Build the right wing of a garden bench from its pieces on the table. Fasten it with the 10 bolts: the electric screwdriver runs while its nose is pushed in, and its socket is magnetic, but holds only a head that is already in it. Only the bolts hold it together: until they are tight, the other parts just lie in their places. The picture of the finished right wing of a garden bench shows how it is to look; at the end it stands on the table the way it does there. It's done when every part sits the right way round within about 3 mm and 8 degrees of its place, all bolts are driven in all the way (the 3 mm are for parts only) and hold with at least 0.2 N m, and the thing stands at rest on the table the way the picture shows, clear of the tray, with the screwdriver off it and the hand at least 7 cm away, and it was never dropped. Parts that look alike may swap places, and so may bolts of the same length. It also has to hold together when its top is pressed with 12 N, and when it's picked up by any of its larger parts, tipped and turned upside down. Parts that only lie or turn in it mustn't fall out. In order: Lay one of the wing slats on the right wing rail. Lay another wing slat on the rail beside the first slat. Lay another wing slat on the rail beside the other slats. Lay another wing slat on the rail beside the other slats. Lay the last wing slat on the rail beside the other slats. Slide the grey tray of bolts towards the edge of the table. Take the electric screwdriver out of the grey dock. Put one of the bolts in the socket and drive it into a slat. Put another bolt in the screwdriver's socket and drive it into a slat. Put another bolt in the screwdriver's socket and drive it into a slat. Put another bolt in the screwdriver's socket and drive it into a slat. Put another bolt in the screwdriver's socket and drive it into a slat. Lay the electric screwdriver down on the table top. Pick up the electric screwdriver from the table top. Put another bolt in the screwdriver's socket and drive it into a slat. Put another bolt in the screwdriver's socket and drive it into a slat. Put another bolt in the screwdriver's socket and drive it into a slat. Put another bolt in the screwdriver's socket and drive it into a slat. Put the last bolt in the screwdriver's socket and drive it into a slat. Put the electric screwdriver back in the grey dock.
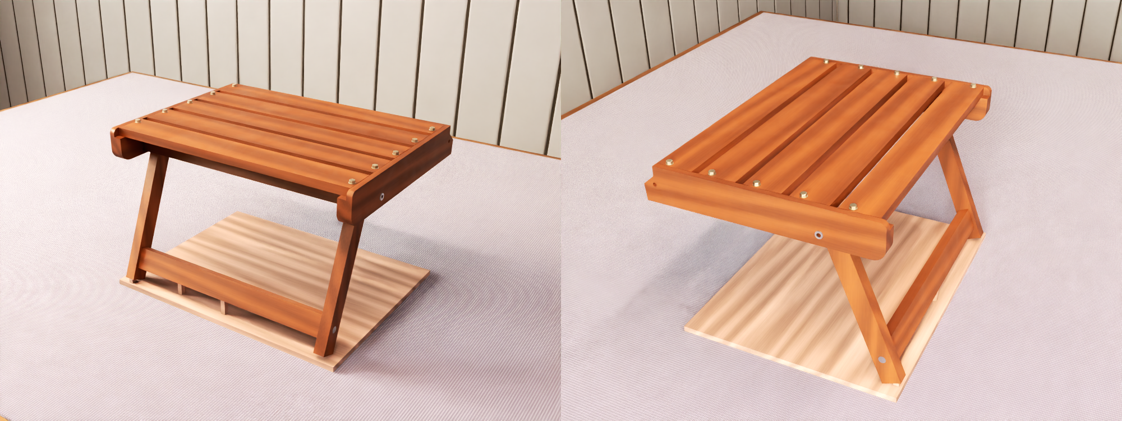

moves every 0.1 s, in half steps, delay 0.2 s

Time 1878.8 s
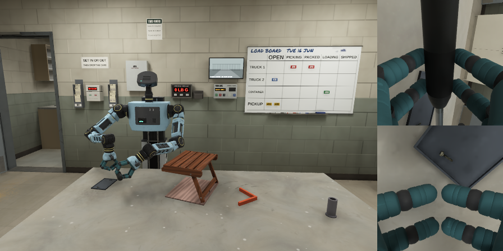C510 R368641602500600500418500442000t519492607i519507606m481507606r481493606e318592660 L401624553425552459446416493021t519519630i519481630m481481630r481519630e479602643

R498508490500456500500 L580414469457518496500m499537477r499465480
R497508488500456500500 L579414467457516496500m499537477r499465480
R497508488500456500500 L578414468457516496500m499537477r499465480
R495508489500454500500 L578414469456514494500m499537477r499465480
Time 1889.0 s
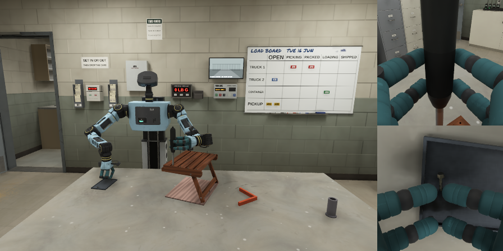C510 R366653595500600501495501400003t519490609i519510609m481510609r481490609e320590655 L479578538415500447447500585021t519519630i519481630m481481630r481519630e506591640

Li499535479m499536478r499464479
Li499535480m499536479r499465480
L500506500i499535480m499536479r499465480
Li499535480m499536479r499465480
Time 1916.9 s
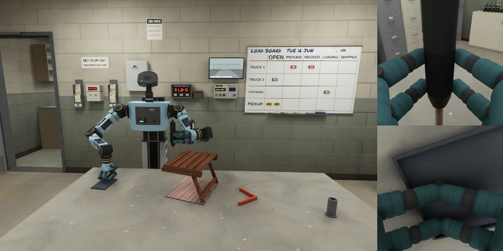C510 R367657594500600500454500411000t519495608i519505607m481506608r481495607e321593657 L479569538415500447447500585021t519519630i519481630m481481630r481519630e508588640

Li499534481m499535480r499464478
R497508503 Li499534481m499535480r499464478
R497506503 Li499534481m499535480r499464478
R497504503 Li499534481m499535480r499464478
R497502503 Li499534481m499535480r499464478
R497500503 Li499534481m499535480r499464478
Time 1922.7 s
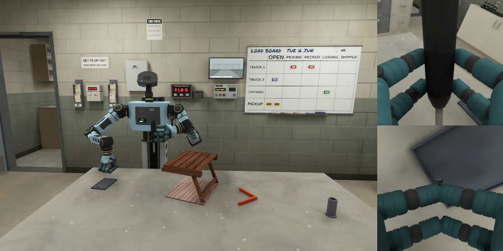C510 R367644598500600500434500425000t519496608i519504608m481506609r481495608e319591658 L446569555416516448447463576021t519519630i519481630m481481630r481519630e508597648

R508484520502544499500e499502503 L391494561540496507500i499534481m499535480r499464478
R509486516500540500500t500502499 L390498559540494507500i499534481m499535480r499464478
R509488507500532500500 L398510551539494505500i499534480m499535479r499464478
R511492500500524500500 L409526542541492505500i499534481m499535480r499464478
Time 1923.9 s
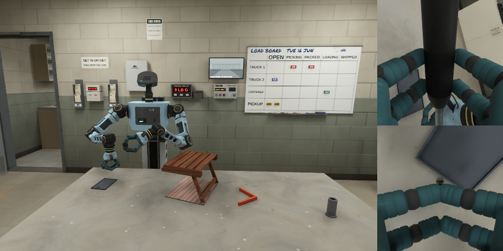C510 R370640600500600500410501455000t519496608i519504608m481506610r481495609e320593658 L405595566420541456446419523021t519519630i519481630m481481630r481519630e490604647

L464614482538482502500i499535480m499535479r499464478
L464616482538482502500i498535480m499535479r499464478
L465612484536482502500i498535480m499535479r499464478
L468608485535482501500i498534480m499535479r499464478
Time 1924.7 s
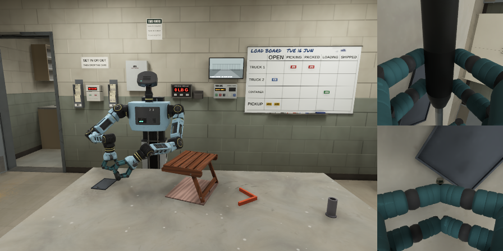C510 R370640600500600500410501455000t519496608i519504608m481506610r481495609e320593658 L392633560426556462448417479021t519519630i519481630m481481630r481519630e473605647

L487518525i498535480m498535479r499464478
L491508521i498534480m498535479r499464478
Li498535480m498535480r499464478
L499500507i498535480m498535480r499464478
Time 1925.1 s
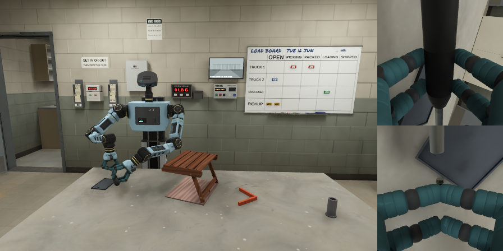C510 R370640600500600500410501455000t519496608i519504608m481506610r481495609e320593658 L389638564427557463449418474021t519519630i519481630m481481630r481519630e472607649

Li498535480m498535479r499464478
Li498535480m498535479r499464478
Li498535480m498535479r499464478
Li498535480m498535480r499464478
Li498535480m498535480r499464478
Li498535480m498535479r499464478
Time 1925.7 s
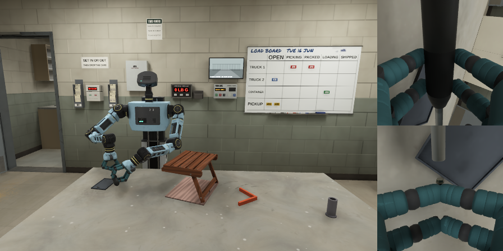C510 R370640600501600500410501455000t519496608i519504608m481506610r481495609e320593658 L388638565427557463449418474021t519519630i519481630m481481630r481519630e471607649

Li498535480m498535479r499464478
Li498535480m498535479r499464478
Li498535480m498535480r499464478
Li498535480m498535480r499464478
Li498535480m498535479r499464478
Li498535480m498535479r499464478
Li498535480m498535479r499464478
Li498535480m498535480r499464478
Li498535480m498535480r499464478
Li498535480m498535479r499464478
Li498535480m498535479r499464478
Li498535480m498535479r498464478
Li498535480m498535480r498464478
Li498535480m498535480r498464478
Li498535480m498535480r498464478
Li498535480m498535479r498464478
Li498535480m498535479r498464478
Li498535480m498535479r498464478
Li498535480m498535480r498464478
Li498535480m498535480r498464478
Li498535480m498535480r498464478
Li498535480m498535479r498464478
Li498535480m498535479r498464478
R503498501 Li498535480m498535480r498464478
R504500498 Li498535480m498535480r498464478
R505500496 Li498535480m498535480r498464478
R506498493 Li498535480m498535479r498464478
R506498493 Li498535480m498535479r498464478
R508498492 Li498535480m498535480r498464478
R508498492 Li498535480m498535480r498464478
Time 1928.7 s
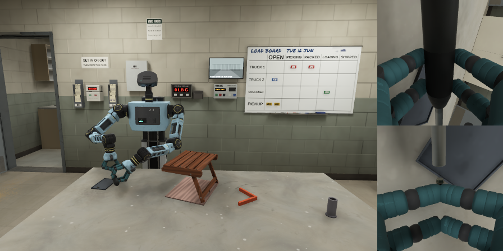C510 R371640598501600500410501455000t519496608i519504608m481506610r481495609e321593657 L388638565427557463449418474021t519519630i519481630m481481630r481519630e471607649

R507498491 Li498535480m498535480r498464478
R506498493 Li498535480m498535479r498464478
R504498494 Li498535480m498535479r498464478
R505498496 Li498535480m498535480r498464478
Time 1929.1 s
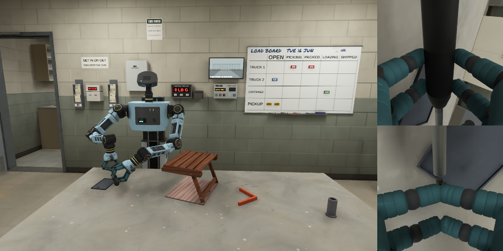C510 R372640597501600501410501455000t519496608i519504608m481506610r481495609e323593655 L388638565427557463449418474021t519519630i519481630m481481630r481519630e471607649

R505498496 Li498535480m498535480r498464478
R505498496 Li498535480m498535480r498464478
R505498496 Li498535480m498535479r498464478
R505498496 Li498535480m498535479r498464478
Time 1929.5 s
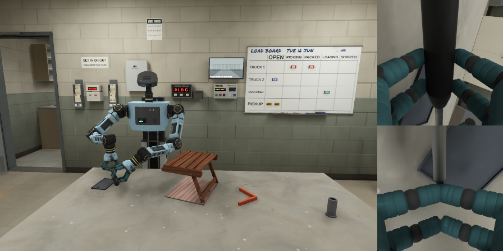C510 R372640596501600500411501455000t519496608i519504608m481506610r481495609e323593655 L388638564427557463449418474021t519519630i519481630m481481630r481519630e471607649

R505498496 Li498535480m498535479r498464478
R505498496 Li498535480m498535480r498464478
R504498494 Li498535480m498535480r498464478
R504498494 Li498535480m498535479r498464478
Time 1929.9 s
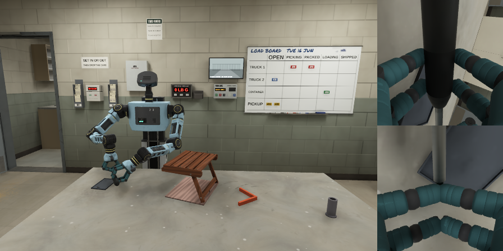C510 R373640595500600500410501455000t519496608i519504608m481506610r481495609e324593654 L389638564427557463449418474021t519519630i519481630m481481630r481519630e471607649

R506498493 Li498535480m498535479r498464478
Li498535480m498535479r498464478
Li498535480m498535480r498464478
R503496497 Li498535480m498535480r498464478
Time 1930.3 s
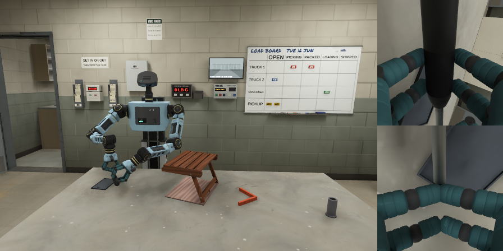C510 R373640594501600500411501455000t519496608i519504608m481506610r481495609e324593654 L389638564427557462449418474021t519519630i519481630m481481630r481519630e471607649

Li498535480m498535480r498464478
Li498535480m498535479r498464478
R504498498 Li498535480m498535479r498464478
Li498535480m498535480r498464478
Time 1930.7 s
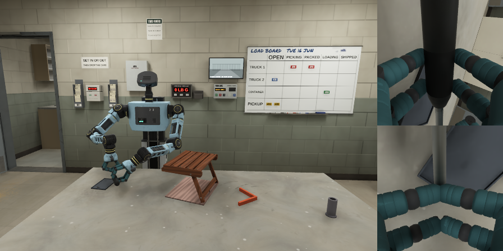C510 R373640594500600500411501455000t519496608i519505608m481506610r481495609e325593654 L389638564427557462449418474021t519519630i519481630m481481630r481519630e471607649

Li498535480m498535480r498464478
Rm500495496 Li498535480m498535479r498464478
Ri500496497r500505497 Li498535480m498535479r498464478
Rm500494496 Li498535480m498535479r498464478
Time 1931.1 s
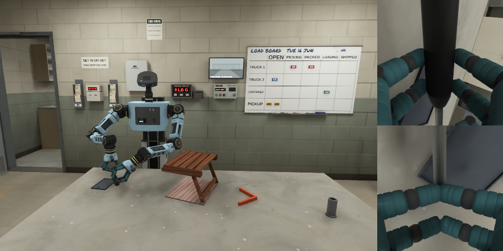C510 R373640594500600500411501455000t519495609i519505608m481506610r481495609e325593654 L389638564427557462449418474021t519519630i519481630m481481630r481519630e471607649

Rt500503498i500495497 Li498535480m498535479r498464478
Rm500493495r500506496 Li498535480m498535479r499464478
Rt500504497i500494496 Li498535480m498535479r499464478
Rm500492494r500507495 Li498535480m498535479r499464478
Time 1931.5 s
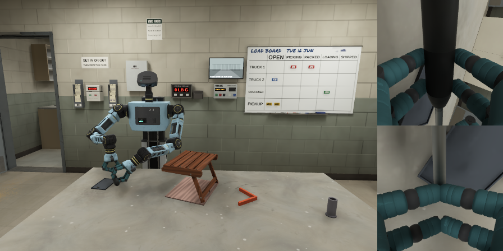C510 R373640594500600500411501455000t519495609i519505609m481506610r481495609e325593654 L389638564427557462449418474021t519519630i519481630m481481630r481519630e471607649

Ri500493495 Li498535480m498535479r499464478
Li498535480m498535479r499464478
Rt500505496i500493494m500491493r500508494 Li498535480m498535479r499464478
Li498535480m498535479r499464478
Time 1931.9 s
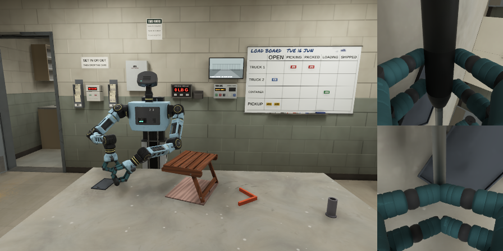C510 R373640594500600500411501455000t519495609i519504609m481506609r481495609e325593654 L389638564427557462449418474021t519519630i519481630m481481630r481519630e471607649

Li498535480m498535479r499464478
Ri500492494 Li498535480m498535479r499464478
Li498535480m498535479r499464478
Rr500509494 Li498535480m499535479r499464478
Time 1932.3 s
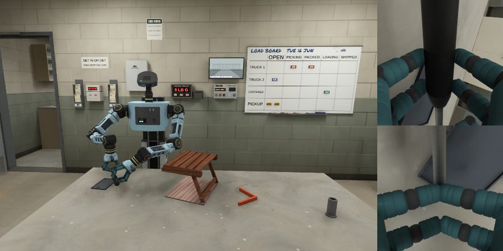C510 R373640594500600500411500455000t519495609i519504608m481506609r481495609e325593654 L389638564427557462449418474021t519519630i519481630m481481630r481519630e471607649

Li498535480m499535479r499464478
R502496499t500504497i500494495m500493494r500507495 Li499535480m499535479r499464478
R501496502t500501499i500498498m500497498r500502498 Li499535480m499535479r499464478
Rt500499500i500501500m500501500r500499500 Li499535480m499535479r499464478
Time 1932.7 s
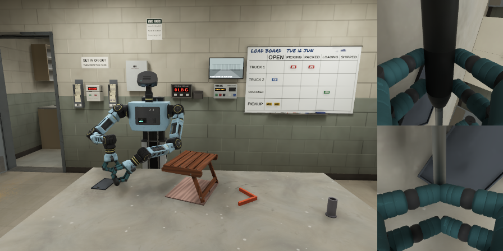C510 R373640594500600500411500455000t519495609i519504609m481506609r481495609e325593654 L389638564427557462449418474021t519519630i519481630m481481630r481519630e471607649

R500498504t500497500i500503500m500503500r500496500 L500496506i499535480m499535480r499464478
R500498506t500499500i500501500m500501500r500499500 L502496504i499535480m499535479r499464478
R498498510t500497500i500503500m500502499r500498499 L504496498i499535480m499535479r499464478
R495498515t500495500i500506500m500504499r500496499 L506494493i499535480m499535479r499464478
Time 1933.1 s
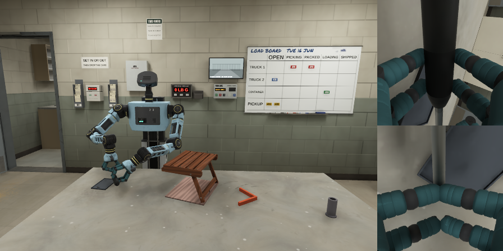C510 R373640595500600500411501455000t519494608i519506608m481508610r481492609e324593654 L389638564427557463449418474021t519519630i519481630m481481630r481519630e472607649

R489498526t500494500r500496500 L514486481499502498500i499535480m499535479r499464478
R485498532500498500500t500498501i500503501m500502500r500498501 L522478476497502499500i499535480m499535479r499464478
R483498533500492500500 L536464472491504499500i499535480m499535479r499464478
R486500530500484500500t500500501 L549452477485508500500i499535480m499535479r499464478
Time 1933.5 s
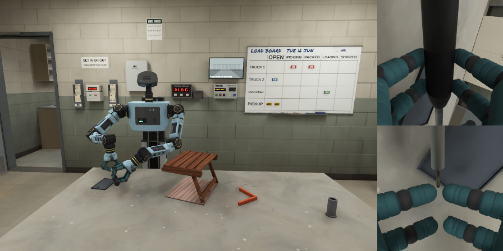C510 R371640598501600500411501455006t519489609i519511608m481511609r481489609e321593657 L390636561427557463448418475021t519519630i519481630m481481630r481519630e472605647

R489500520501474502500t500502498i500497498m500496498r500503498 L559438486476512499500i499535480m499535479r499464478
R492502508501466502500t500501500i500499500m500499500r500501500 L568428496467516499500i499535480m499535479r499464478
R497500497500458500500 L575424503462518498500i499535480m499535479r499464478
R498502490502454499500 L577422509461520499500i499535480m499535479r499464478
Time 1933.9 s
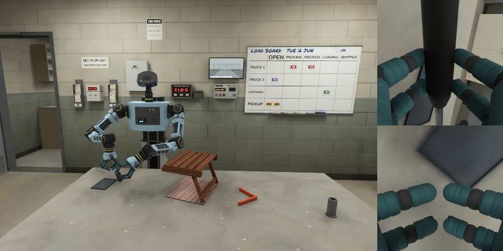C510 R369640601500600500417500444003t519490608i519509608m481509608r481491608e318592659 L399627558425553461447416488021t519519630i519481630m481481630r481519630e479605647

R499502487500454500500 L581422512458522498500i499535480m499535479r499464478
R500502485500454500500 L581420512458522498500i499535480m499535479r499464478
R501500487500454500500 L581420512458520498500i499535480m499535479r499464478
R501500487500454500500 L581418512457518496500i499535480m499535479r499464478
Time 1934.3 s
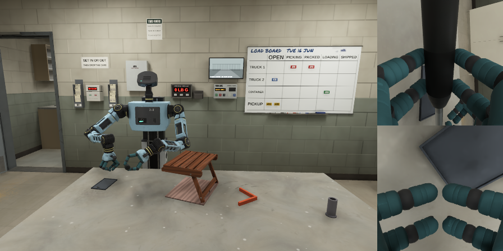C510 R368641599500600500433501426003t519490609i519510609m481510609r481490609e318591658 L411616559422546458445417511021t519519630i519481630m481481630r481519630e488606649

R499500487500452500500 L579420513455516497500i499535480m499535479r499464478e563488515
R499500487500452500500 L579420513455516497500i499535480m499535479r499464478
R499502487500452500500 L579422513455516497500i499535480m499535479r499464478
R499502487498454501500 L579422513455514497500i499535480m499535479r499464478
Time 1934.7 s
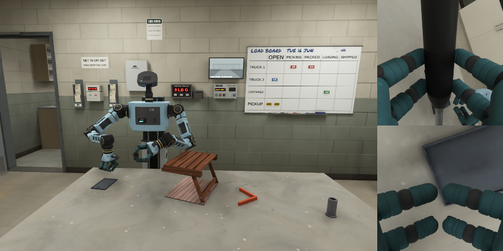C510 R368641597500600501460501409003t519490609i519510609m481510609r481490609e319589655 L426600561418536456446426540021t519519630i519481630m481481630r481519630e501604652

R499502487498454501500 L579420513455514497500i499535480m499535479r499464478
R499502487497454499500 L579418513455512497500i499535480m499535479r499464478
R498500486499454498500 L579420513455510495500i499535480m499535479r499464478
R498500486500454500500 L578420511455508495500i499535480m499535479r499464478
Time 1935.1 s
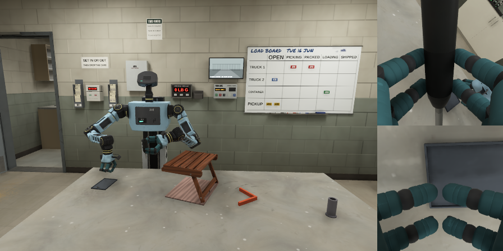C510 R368642594500600500486500401003t519490609i519510609m481510609r481490609e320588654 L440587563415526454449441562021t519519630i519481630m481481630r481519630e509602655

R497500488500452500500e505486485 L577422509455508495500i499535480m499535479r499464478
R499500487500452500500 L576428505455508495500i499535480m499535479r499464478
R498500486500452500500 L573438489453508496500i499535480m499535479r499464478
R498502486500454500500 L568450471454506498500i499535480m499535479r499464478
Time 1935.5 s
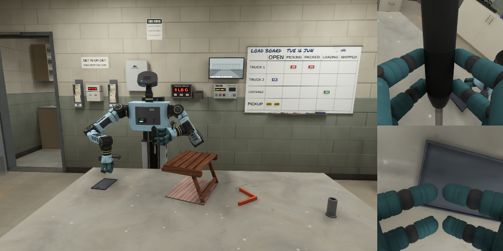C510 R368642591500600501515501401003t519490609i519510609m481510609r481490609e320586652 L453574564413517453450461578021t519519630i519481630m481481630r481519630e514600657

R498502486498454501500 L561468449455504497500i499535480m499535479r499464478
R497504488498454501500 L554484432457502496500i499535480m499535479r499464478
R497502488500454500500 L544500430461502495500i499534480m499535479r499464478
R496502486499454498500 L535512438468500496500i499535480m499535479r499464478
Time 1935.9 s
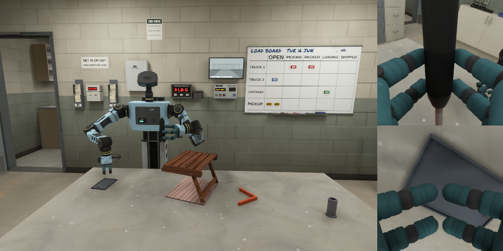C510 R368643589500600500541500409003t519490609i519510609m481510609r481490609e321585650 L464567557412506453453485587021t519519630i519481630m481481630r481519630e512598652

R499500487499454498500 L524522458477500497500i499535480m499535479r499464478
R499500487500452500500 L515526474487498499500i499534480m499535480r499464478
R500500489500452500500 L506524489i499534480m499535479r499464478
R497502488500452500500 L501518497i499534480m499535479r499464478
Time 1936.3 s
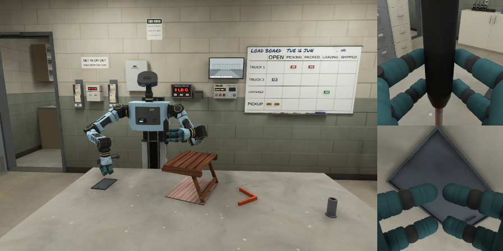C510 R368643586500600501565500424003t519490609i519510609m481510609r481490609e322584648 L469570548412500453453499588021t519519630i519481630m481481630r481519630e508595646

R497502488498454501500 L499510503i499534480m499535479r499464478
R496502486498454501500 L499504503499500498500i499534480m499535479r499464478
R498502486498454501500 Li499534480m499535479r499464478
R499502487500454500500 L499498503i498534480m499535480r499464478
